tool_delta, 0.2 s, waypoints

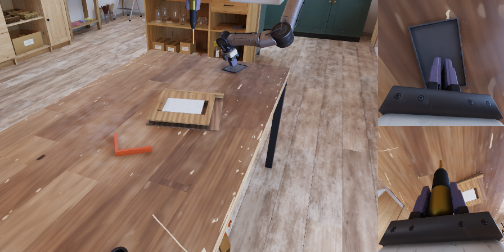R 21 271 1629, 1 100 1, 90 0 -45, 36. L 268 614 1774, 40 89 23, 52 -1 -86, 7. Base. Camera 650, 0 51 86, 100 0 0

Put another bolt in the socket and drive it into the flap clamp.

R500500499500500500465 L498497499518498466502 B500500500
